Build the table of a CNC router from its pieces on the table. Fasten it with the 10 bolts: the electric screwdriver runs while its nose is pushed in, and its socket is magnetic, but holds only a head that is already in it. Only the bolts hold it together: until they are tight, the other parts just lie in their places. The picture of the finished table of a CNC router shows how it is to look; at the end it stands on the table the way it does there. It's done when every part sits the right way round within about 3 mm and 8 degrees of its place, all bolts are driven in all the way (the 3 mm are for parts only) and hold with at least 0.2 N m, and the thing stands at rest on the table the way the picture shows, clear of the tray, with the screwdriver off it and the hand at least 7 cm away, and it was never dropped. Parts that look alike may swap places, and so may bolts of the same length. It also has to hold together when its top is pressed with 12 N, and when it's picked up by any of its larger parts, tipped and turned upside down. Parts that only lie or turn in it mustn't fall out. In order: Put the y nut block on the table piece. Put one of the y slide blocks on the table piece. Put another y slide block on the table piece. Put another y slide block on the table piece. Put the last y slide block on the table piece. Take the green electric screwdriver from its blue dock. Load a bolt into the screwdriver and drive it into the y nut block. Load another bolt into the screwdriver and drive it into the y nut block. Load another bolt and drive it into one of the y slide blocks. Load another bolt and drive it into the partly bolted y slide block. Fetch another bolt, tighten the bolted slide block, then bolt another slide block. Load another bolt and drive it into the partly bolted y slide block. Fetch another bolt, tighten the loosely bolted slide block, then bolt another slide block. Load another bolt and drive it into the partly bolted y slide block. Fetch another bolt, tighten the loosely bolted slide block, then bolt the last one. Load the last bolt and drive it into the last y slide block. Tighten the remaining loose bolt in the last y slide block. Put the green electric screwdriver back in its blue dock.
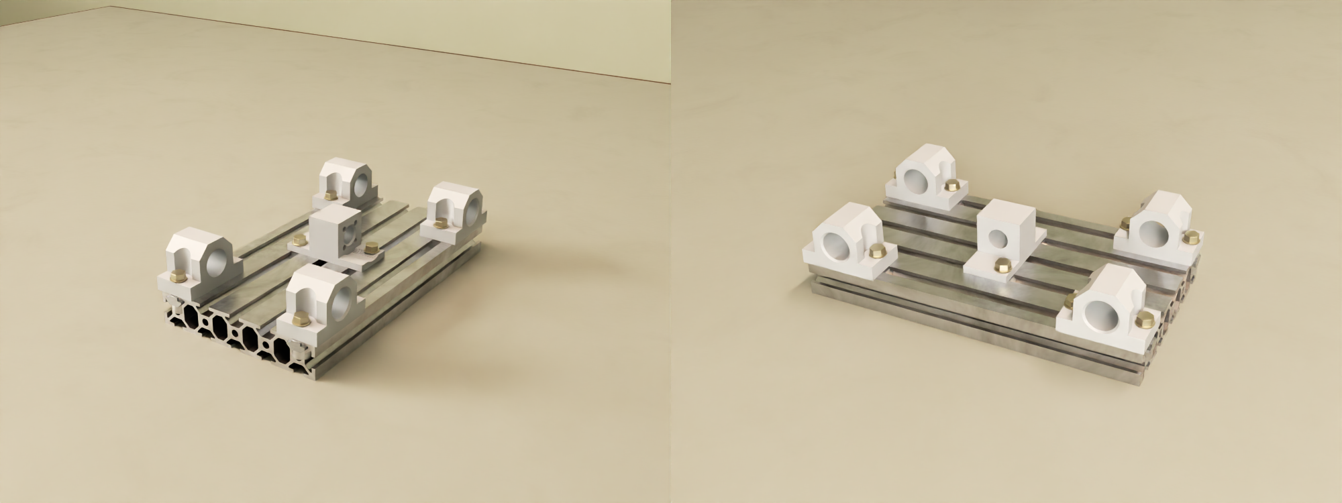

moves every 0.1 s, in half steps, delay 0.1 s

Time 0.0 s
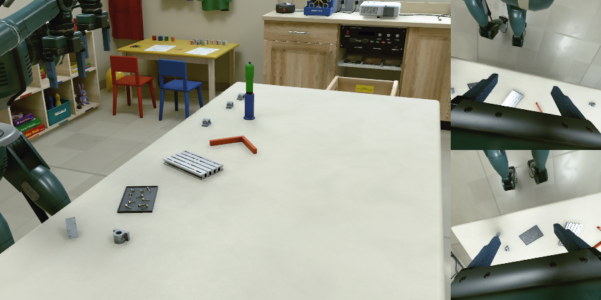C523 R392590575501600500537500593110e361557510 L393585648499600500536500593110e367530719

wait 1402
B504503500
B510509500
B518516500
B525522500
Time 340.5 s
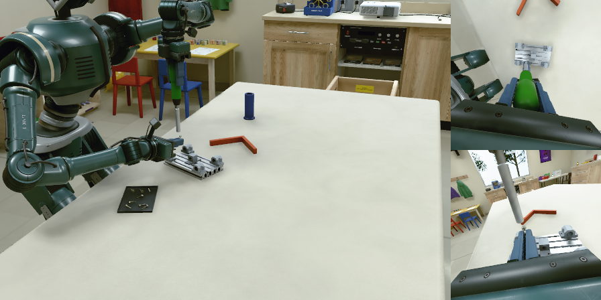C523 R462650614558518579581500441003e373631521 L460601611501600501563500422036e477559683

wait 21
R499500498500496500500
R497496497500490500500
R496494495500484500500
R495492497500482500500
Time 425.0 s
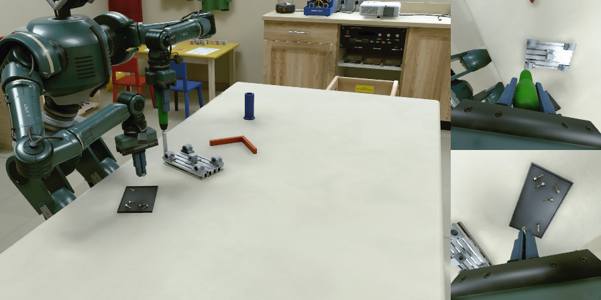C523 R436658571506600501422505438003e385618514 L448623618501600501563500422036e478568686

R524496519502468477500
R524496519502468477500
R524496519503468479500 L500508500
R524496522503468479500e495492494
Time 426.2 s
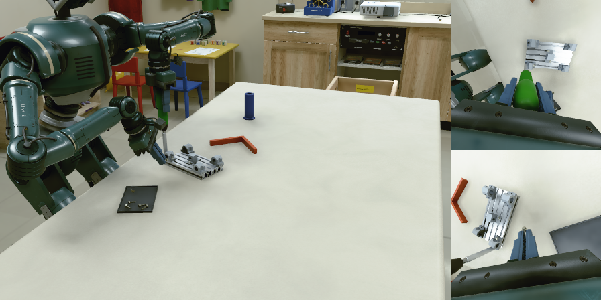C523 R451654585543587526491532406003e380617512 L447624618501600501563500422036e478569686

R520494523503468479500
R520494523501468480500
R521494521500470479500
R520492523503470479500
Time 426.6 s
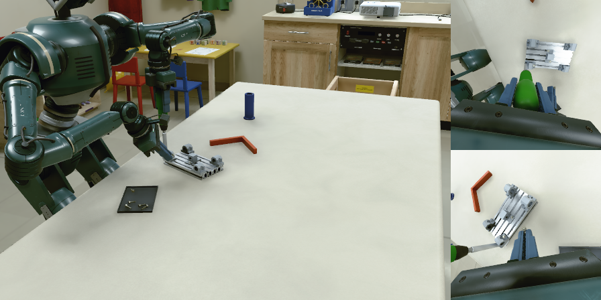C523 R455653589548580536516533407003e379617512 L448624618501600501563500422036e478569686

R518492521503468479500 L500508500
R518494521503468479500
R518494521503468479500
R518492524502468477500
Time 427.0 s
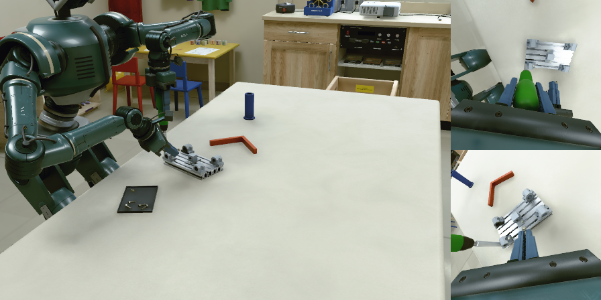C523 R459652594550570551545529416003e380616512 L448624618501600501563500422036e478569686

R518492524502468477500 L498506501
R517494522503468479500
R518494521503468479500e521488500 L500508500
R517494522502468477500
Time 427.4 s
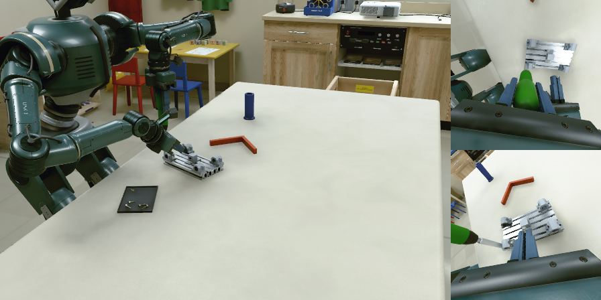C523 R463650599547561564568521430003e383615512 L447624618501600501563500422036e478569686

R517494522502468477500
R514494522502468477500
R514494522502468477500
R517508525503472482500
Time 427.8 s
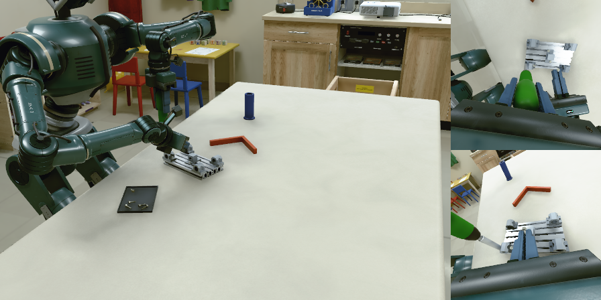C523 R467649604539553575585510449003e388615514 L448624618501600501563500422036e478569686

R518526530501478486500
R514536528499488490500
R510540523499496496500
R505534514 L498508501
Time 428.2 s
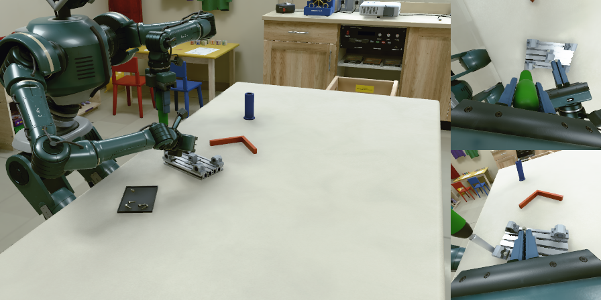C523 R470653610532548582593500463003e392621520 L448624618501600501563500422036e478569686

R502524506
R500516500
R500512500 L500506500
R500510500
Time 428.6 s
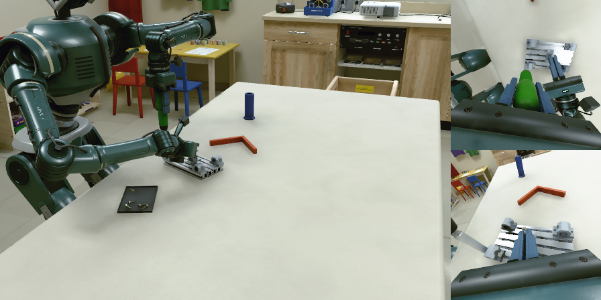C523 R471659612532548582593500463003e393623523 L447625618501600501563500422036e478569686

hold
L500508500
hold
hold
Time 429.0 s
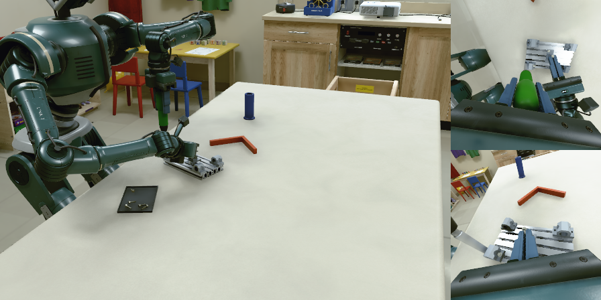C523 R471659612533547582593500463003e393624523 L447625618501600501563500423036e478569686

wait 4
L500504500
L500496500
L500488500
L500480500
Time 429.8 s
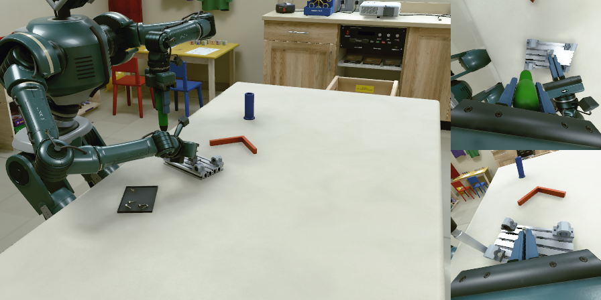C523 R471659612533547582593500463003e393624523 L447624618501600501563500422036e478569686

L500470500
L505466493
L514468485
L523480477
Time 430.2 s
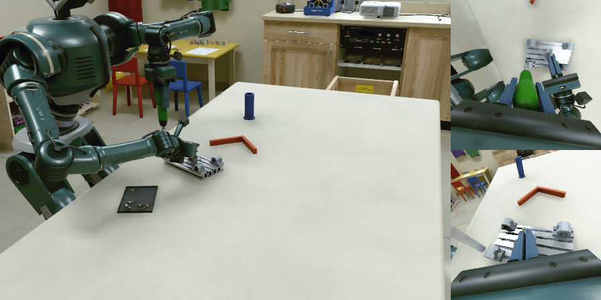C523 R471659612532547582593500463003e393624523 L448619617501600501563500422036e478567686

L529496472
L524508479
L514514488
L505510496
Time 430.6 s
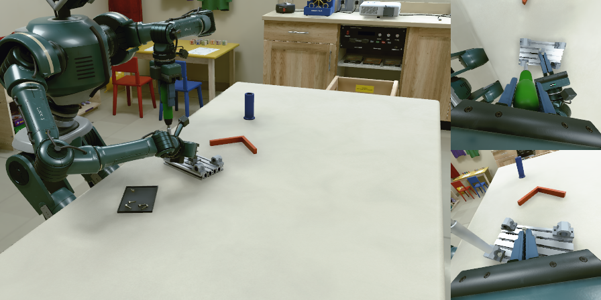C523 R471659612532547582593500463003e393624523 L452617613501600501563500422036e478566683

hold
hold
hold
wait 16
L503502500
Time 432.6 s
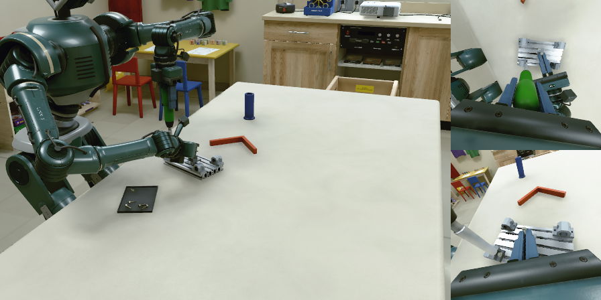C523 R471659612532547582593500463003e393624523 L453619612501600501563500422036e478567683

L503508500
L503512500
L503514500
L503512500
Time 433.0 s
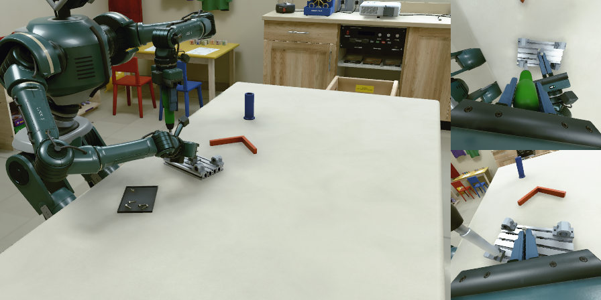C523 R471659612532547582593500463003e393624523 L453621612501600500563500422036e478568683

L503510500
L500506500e500498500
L500502500
L500502500
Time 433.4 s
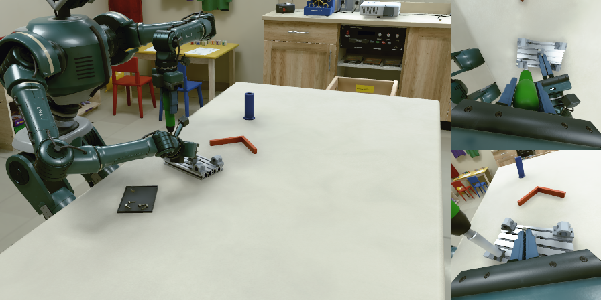C523 R471659612532547582593500463003e393624523 L454623612501600500563500422036e479569683

hold
hold
hold
hold
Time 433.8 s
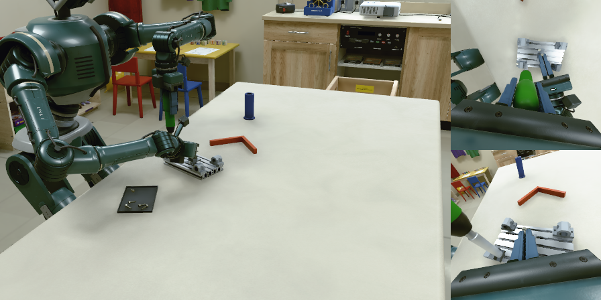C523 R471659612532547582593500463003e393624523 L454624612501600501563500422036e479569683

hold
hold
hold
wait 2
L500500500
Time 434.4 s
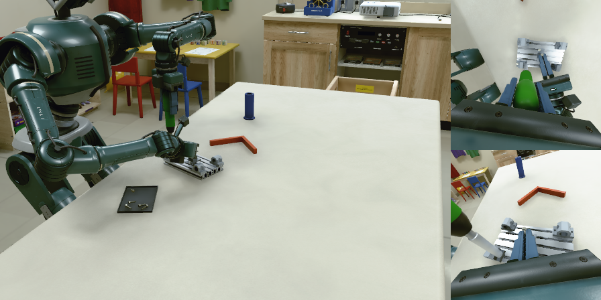C523 R471659612532547582593500463003e393624523 L454624612501600501563500422036e479569683

L500502500
L500506500
L500510500
L501510502
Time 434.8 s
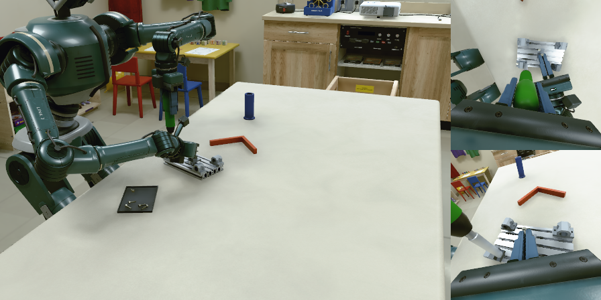C523 R471659612532547582593500463003e393624523 L454624612501600501563500422036e479569683

hold
L501508502
hold
hold
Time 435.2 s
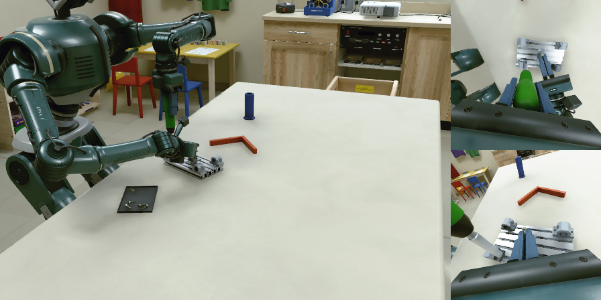C523 R471659612533547582593500463003e393624523 L454624612501600500563500422036e479570683

hold
L500508500
hold
hold
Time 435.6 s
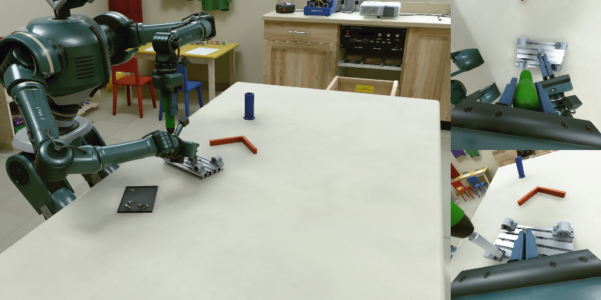C523 R471659612533547582593500463003e393624523 L454624612501600501563500422036e479570683

hold
hold
L501508502
hold
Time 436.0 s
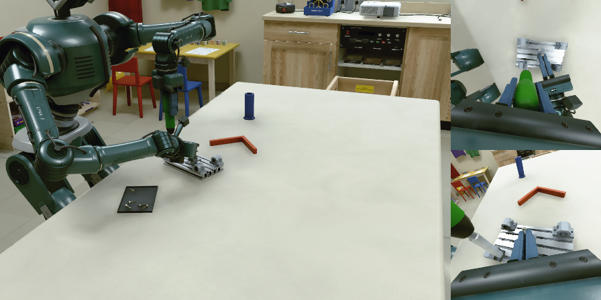C523 R471659612533547582593500463003e393624523 L454625612501600501563500422036e479570683

hold
L498508501
hold
L500508500
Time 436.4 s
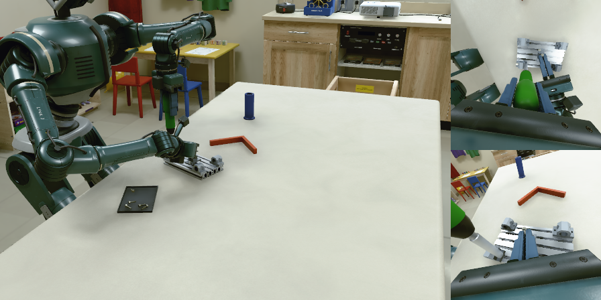C523 R471659612533547582593500463003e393624523 L454625612501600500563500422036e479570683

hold
hold
hold
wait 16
L500498500
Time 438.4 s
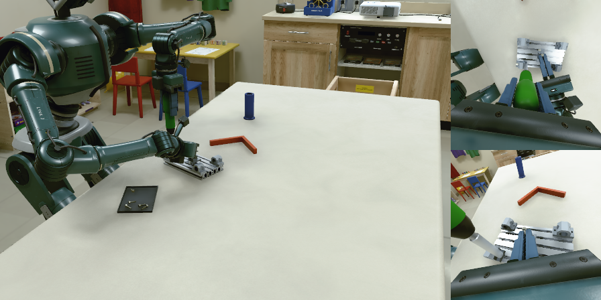C523 R471659612533547582593500463003e393624523 L454625612501600501563500422036e479570683

L500488500
L500482500
L500470500
L500458500
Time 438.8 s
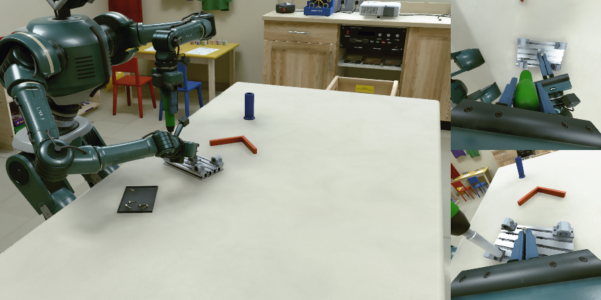C523 R471659612532547582593500463003e393624523 L454622612501600501563500422036e479569683

R500506500 L503444500
R499486498 L510426494e492458497
R496466495502504499500 L519416486
R491464487512512492500 L533430471
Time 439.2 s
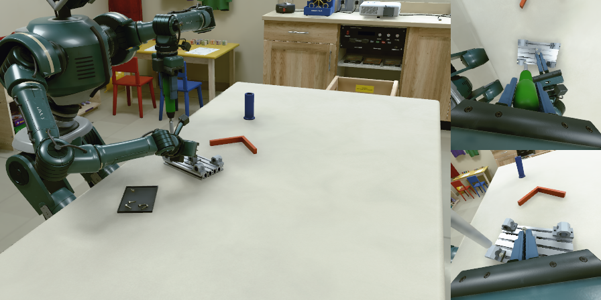C523 R471657612533547582593500463003e393623522 L455609611501600501563500422036e478563683

R483478478522518489500 L544458462
R478490472528522486500 L541482465
R479494470528522484500 L530492477
R480496475525522486500 L515496490
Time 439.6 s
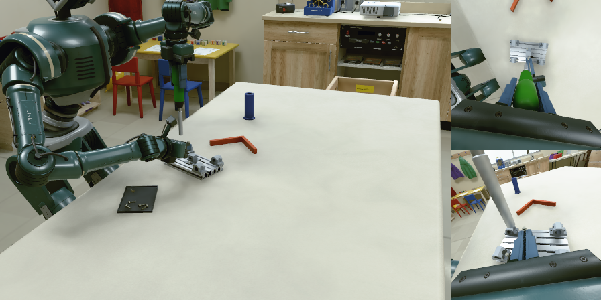C523 R467652607547531583587500450003e382626519 L463601604500600501563500422036e476559678

R486494481519518489500
R499490496512512492500 L500500500
R509488511
R511490512503502500500 L500500500
